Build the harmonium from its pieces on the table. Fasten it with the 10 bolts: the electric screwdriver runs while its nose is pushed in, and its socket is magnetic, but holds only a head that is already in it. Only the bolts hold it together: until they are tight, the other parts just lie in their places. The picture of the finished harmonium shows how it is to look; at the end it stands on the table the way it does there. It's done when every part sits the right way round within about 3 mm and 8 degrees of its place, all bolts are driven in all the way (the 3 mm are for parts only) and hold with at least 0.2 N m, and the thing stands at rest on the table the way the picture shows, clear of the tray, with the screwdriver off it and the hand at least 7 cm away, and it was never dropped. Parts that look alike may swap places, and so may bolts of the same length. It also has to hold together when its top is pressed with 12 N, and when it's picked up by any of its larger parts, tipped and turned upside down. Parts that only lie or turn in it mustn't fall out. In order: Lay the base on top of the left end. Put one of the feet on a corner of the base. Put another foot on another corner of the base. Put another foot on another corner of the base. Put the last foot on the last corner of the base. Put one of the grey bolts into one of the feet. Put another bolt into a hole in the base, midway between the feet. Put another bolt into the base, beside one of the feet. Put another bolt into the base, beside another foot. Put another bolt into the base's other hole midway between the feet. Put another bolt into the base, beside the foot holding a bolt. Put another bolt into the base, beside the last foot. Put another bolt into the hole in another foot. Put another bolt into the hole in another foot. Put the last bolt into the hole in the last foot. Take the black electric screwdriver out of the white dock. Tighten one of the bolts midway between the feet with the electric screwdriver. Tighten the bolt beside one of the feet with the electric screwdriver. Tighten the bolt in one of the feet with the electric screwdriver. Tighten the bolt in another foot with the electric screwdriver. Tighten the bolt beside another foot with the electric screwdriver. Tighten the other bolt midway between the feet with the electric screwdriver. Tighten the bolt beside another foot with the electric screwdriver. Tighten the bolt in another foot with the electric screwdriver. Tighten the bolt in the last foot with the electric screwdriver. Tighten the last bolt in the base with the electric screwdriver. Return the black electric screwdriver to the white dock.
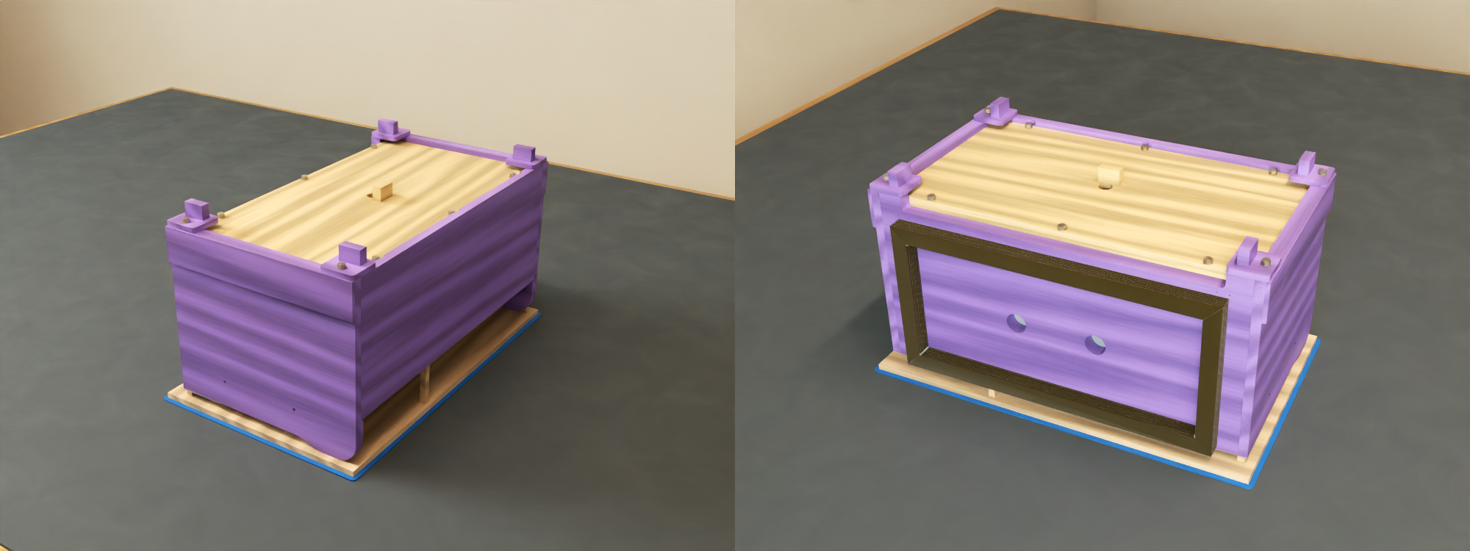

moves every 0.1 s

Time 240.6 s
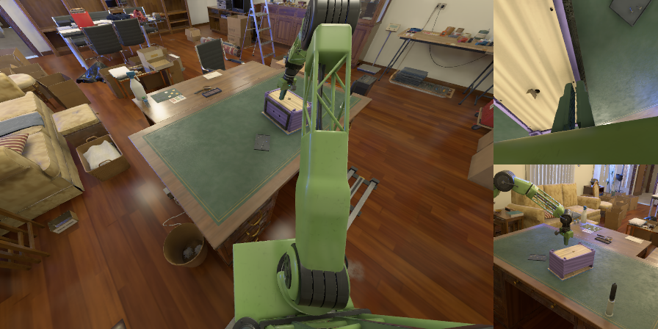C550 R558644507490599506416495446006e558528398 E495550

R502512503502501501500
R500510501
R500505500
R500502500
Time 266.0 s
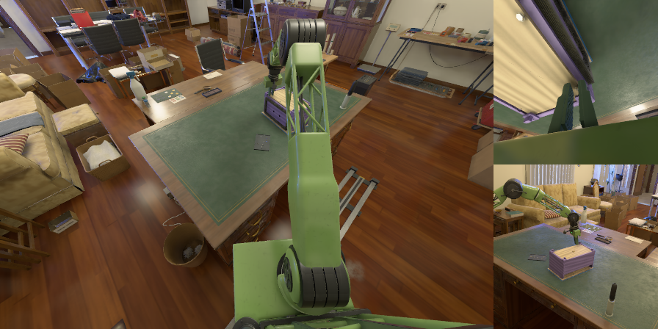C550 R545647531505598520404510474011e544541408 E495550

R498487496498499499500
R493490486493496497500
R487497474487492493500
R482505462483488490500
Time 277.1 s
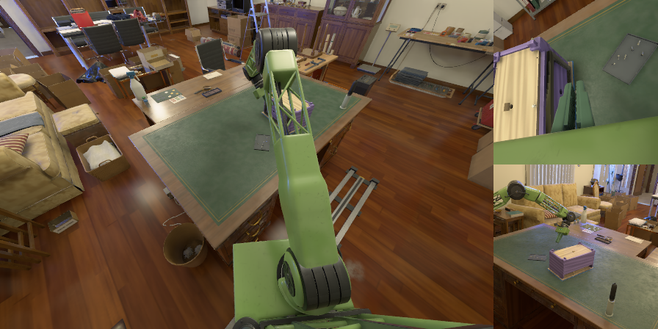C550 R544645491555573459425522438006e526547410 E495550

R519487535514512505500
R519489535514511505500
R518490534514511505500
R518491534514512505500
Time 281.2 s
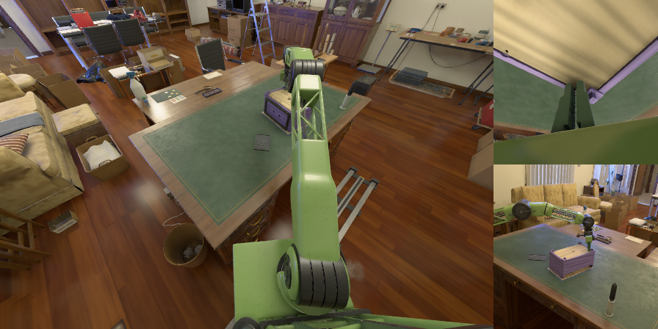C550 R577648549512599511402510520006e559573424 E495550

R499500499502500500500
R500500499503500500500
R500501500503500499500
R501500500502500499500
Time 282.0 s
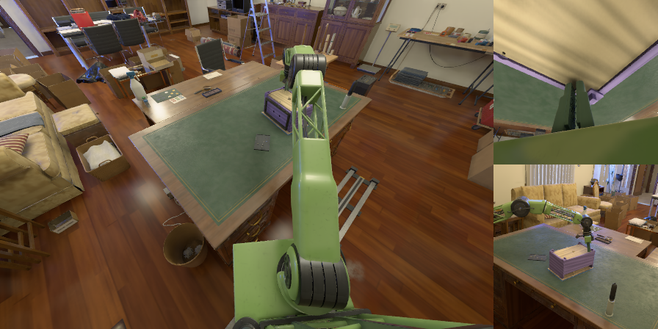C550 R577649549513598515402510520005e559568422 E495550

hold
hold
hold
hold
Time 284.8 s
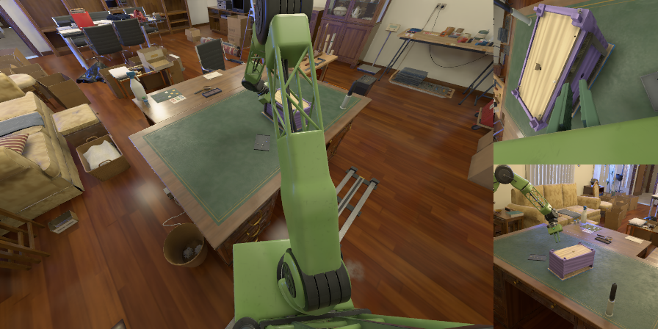C550 R546642492569568526489545412014e522521390 E495550

R481517461489476484500
R480521462489476484500
R481524463489476484500
R482527463490477485500
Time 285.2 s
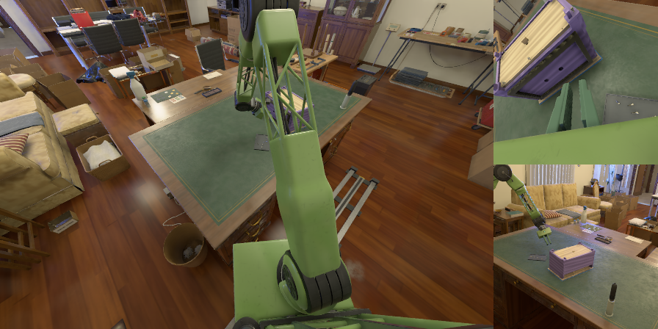C550 R536652475571556543532528410014e512519385 E495550

R482532465491479485500
R484537469491481487500
R486540474492484489500
R491538481495489493500
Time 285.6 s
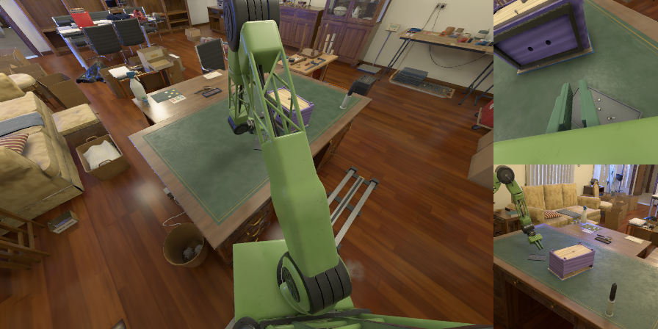C550 R529668461567549556561508421014e502526389 E495550

R494534488497493495500
R498525494
R499516498499499499500
R500510499
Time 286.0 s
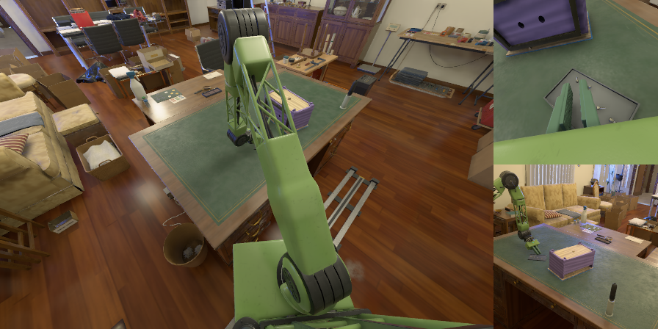C550 R527679457565547559566503425014e498535394 E495550

R500508500
hold
hold
hold
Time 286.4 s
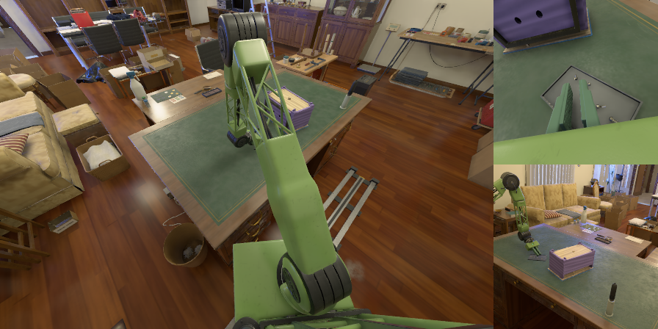C550 R527681457565547559566503425014e497537396 E495550

hold
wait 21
R501500501
R505501504
R510503508500499500500
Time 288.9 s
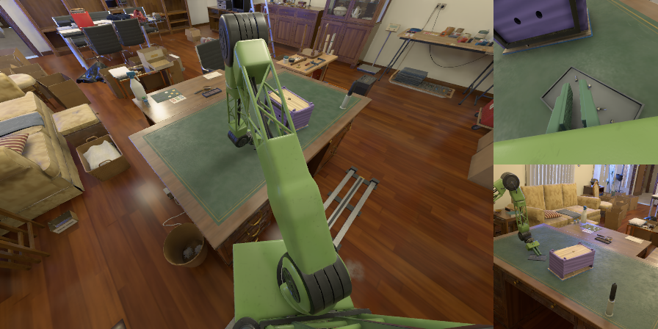C550 R528682458565547559566503425014e498537396 E495550

R513504511
R514505512
R511506509
R507506506
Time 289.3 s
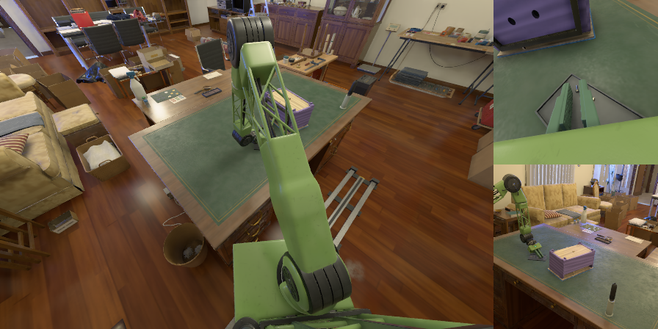C550 R533684463565547560567503426014e503539399 E495550

R503505503
R502504502
R501503501
R500501500
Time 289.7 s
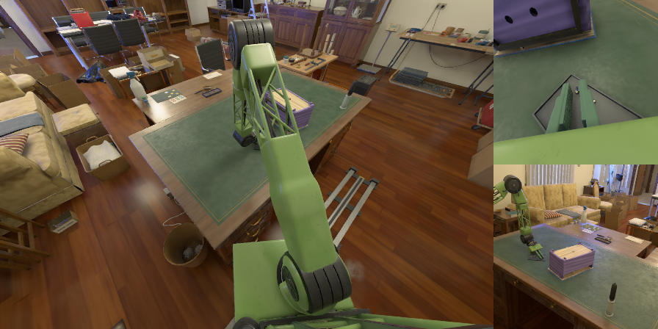C550 R534686463565547560567503426014e504541401 E495550

R500501500500500500486
hold
hold
hold
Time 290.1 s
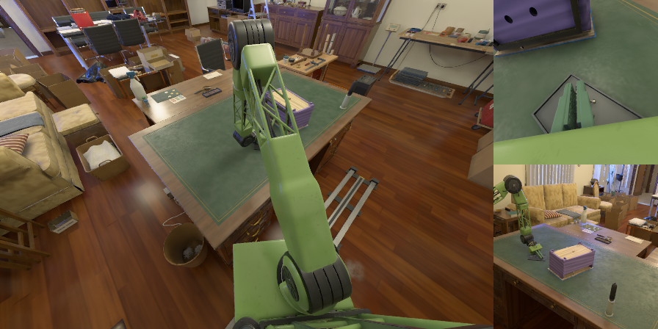C550 R534686463565547560567503426006e504541401 E495550

hold
hold
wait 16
R500497500
R500492500
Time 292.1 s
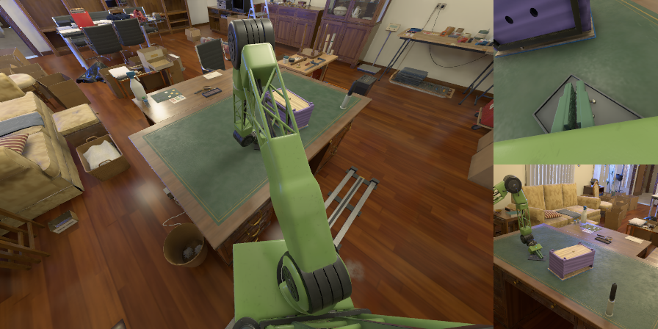C550 R534685463565547560567503426006e504540401 E495550

R500486500
R500481501500501501500
R503471503502504502500
R506462506504507504500
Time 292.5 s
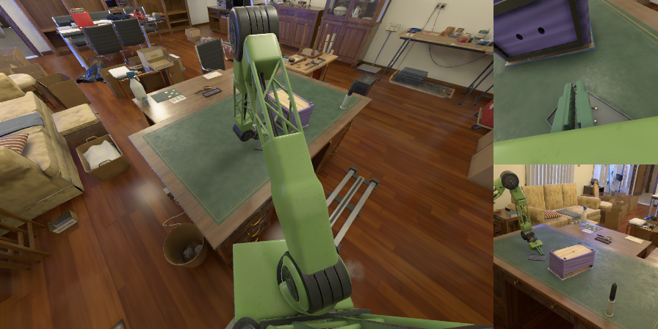C550 R535674464566547558564506423006e506533396 E495550

R510457511506513506500
R515457516508518509500
R518462520510522511500
R520466521511524512500
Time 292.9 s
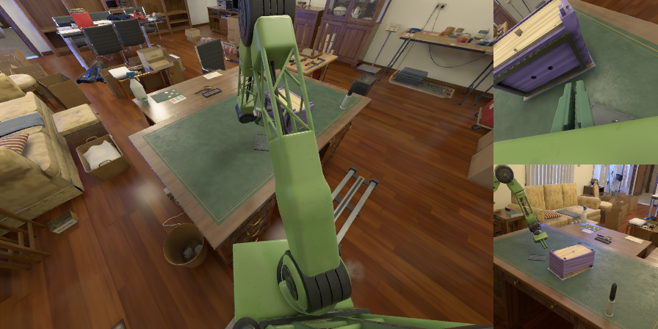C550 R542656473573551545538524411006e513522389 E495550

R519473523511525513500
R519477523512525513500
R519481523512524513500
R519483522511524512500
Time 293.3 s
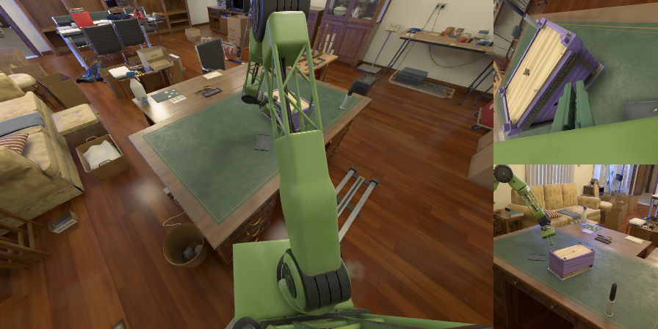C550 R552646483576560526497543410006e521520389 E495550

R520484522511525512500
R519487523512525513500
R519489523512524513500
R519490522512524513500
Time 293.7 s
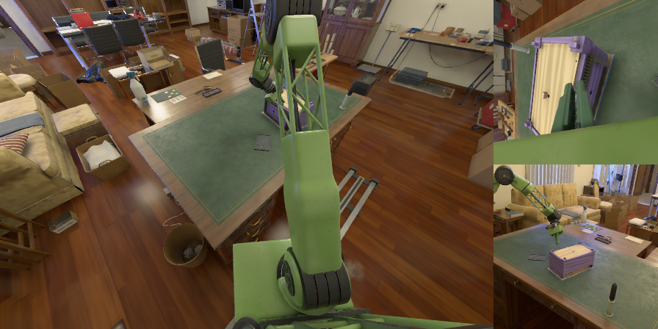C550 R562639493570571509456553427006e530522392 E495550

R518491523512525513500
R518492523511525513500
R518494524511524513500
R518495524512524513500
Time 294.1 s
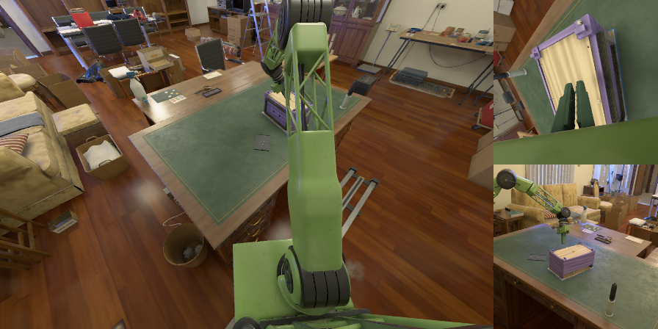C550 R570636501558582499427551455006e540527397 E495550

R518495524512525513500
R518497524512525513500
R517499525512524513500
R517499525512524513500
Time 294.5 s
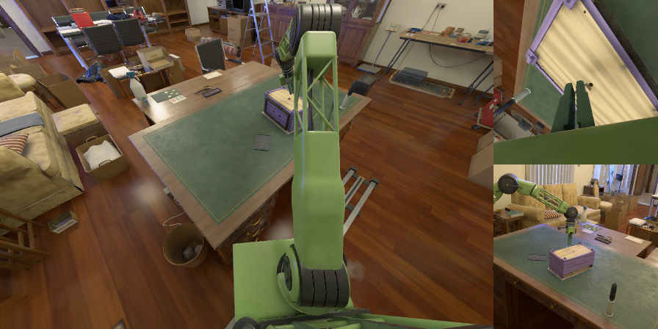C550 R579635511537593497407537499006e550533402 E495550

R517503525512524513500
R517505524512525513500
R518507524512524513500
R517511524511523512500
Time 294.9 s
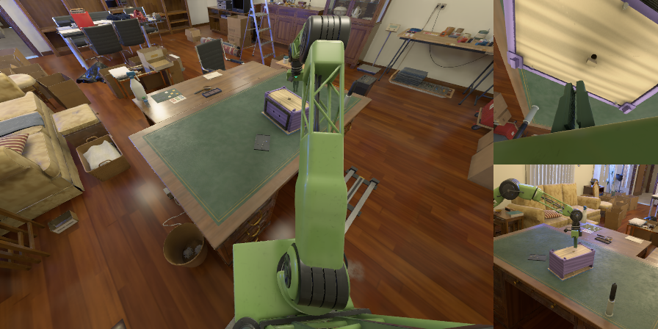C550 R586637519521598501408519534006e561540407 E495550

R514515519509519510500
R510517513507513507500
R506517507504507504500
R502514503
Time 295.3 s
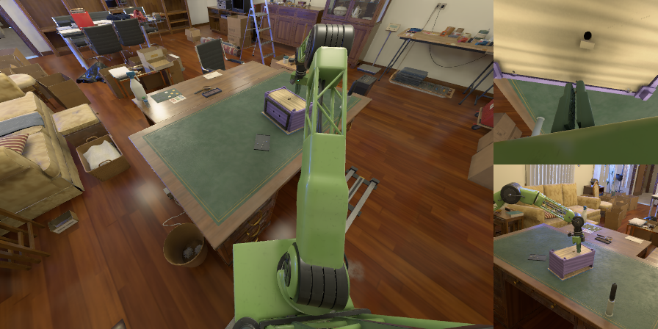C550 R591645525510599508416504555006e567545409 E495550

R499509500
R499506500
R500504500
hold
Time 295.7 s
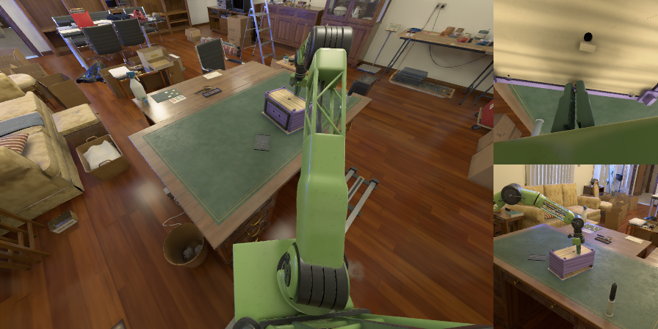C550 R591647525510599508416504554006e567546410 E495550

hold
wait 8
R500500500500501500500
hold
R500502500
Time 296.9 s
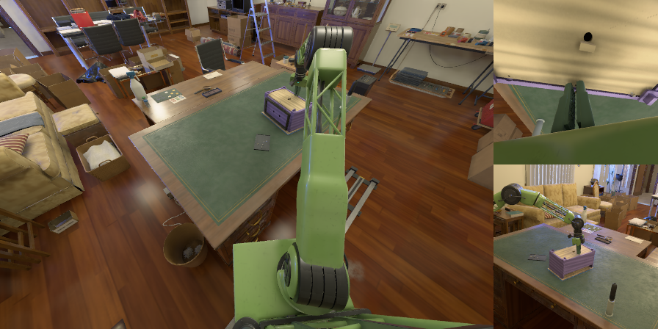C550 R591647525510599508417505555006e567546410 E495550

R500503500
R500503500
R500502500
R500502500
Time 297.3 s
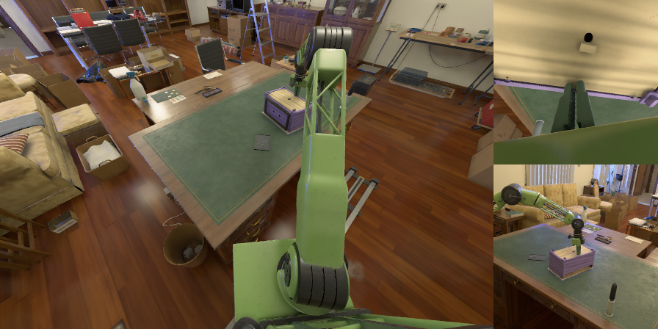C550 R591648525510599508417505555006e567546410 E495550

hold
R500502501
R499502501
R499502500501500500500
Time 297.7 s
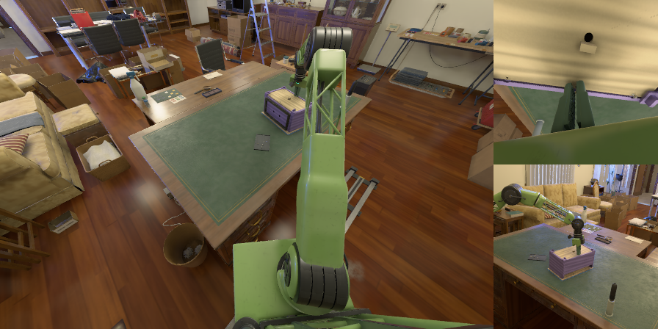C550 R591648525511599508417505555006e567547411 E495550

R499502500502500499500
R500503500503500498500
R500502500503500498500
hold
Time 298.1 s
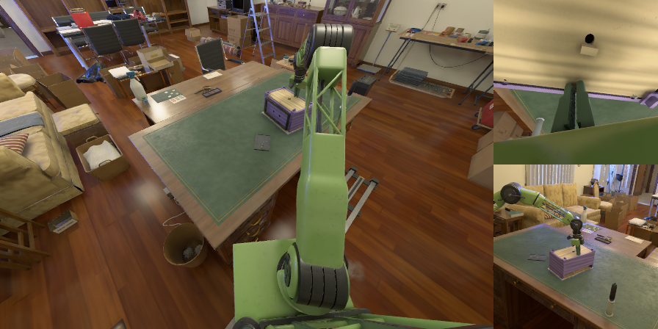C550 R591649525513598512417504555006e566545409 E495550

hold
hold
hold
hold
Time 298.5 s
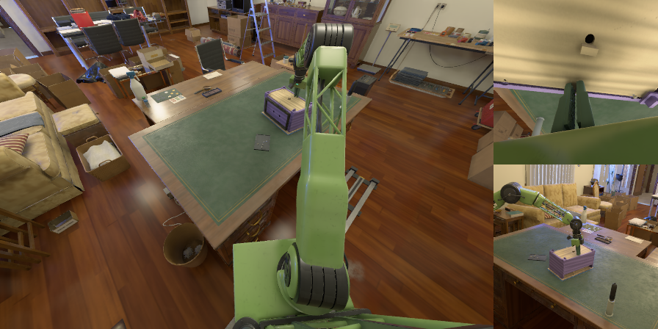C550 R591649525513598512417504555006e566544409 E495550

hold
hold
hold
hold
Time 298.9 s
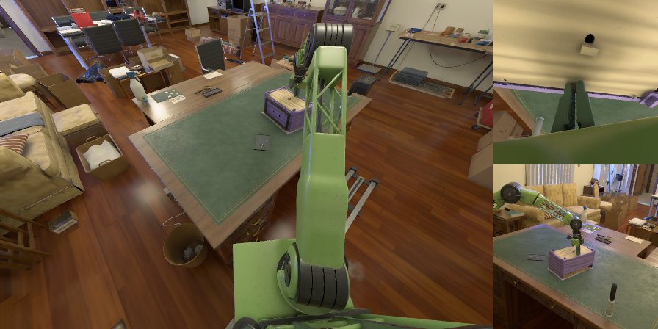C550 R591649525513598512417504555006e566544409 E495550

R500500500500500500515
R500500500500500500504
hold
R500501500
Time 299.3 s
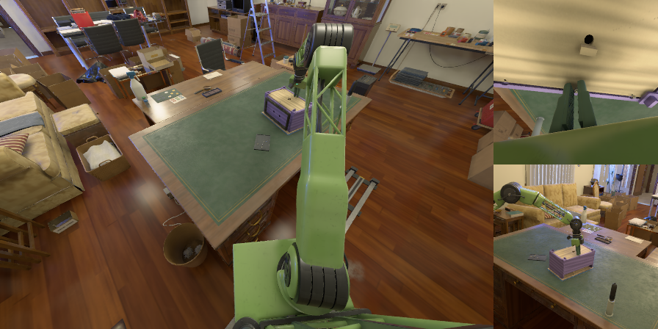C550 R591649525513598512417504555010e566544409 E495550

R500499500
R500494500
R500490500
R499485498500501501500
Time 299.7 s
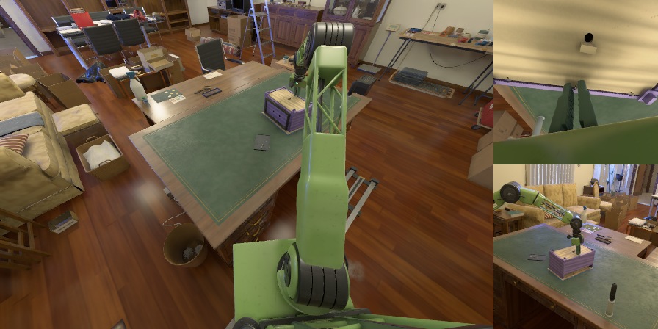C550 R591647525513598512417504555010e566543408 E495550

R496482494501503503500
R489480483501510509500
R481481471500518515500
R476486464500522519500
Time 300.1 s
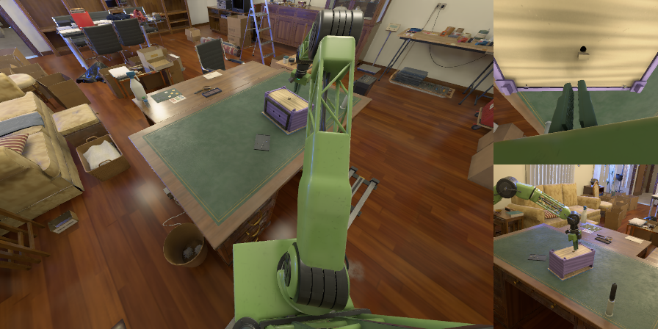C550 R586640517502599512426494567010e567534402 E495550

R473492462500523520500
R473497461500524521500
R474500460500524522500
R474503460500524522500
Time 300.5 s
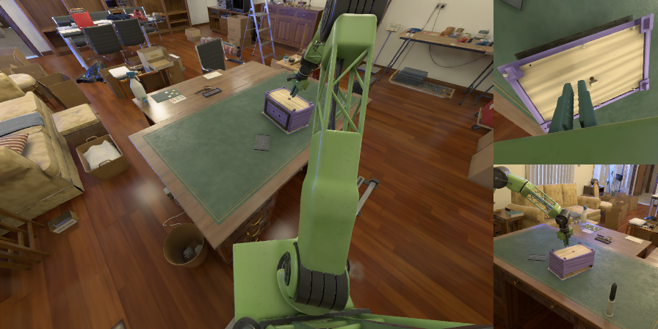C550 R574639499477596516458476588010e569520390 E495550

R474505461500524521500
R475506463500523520500
R478508465500522519500
R479509468500520518500
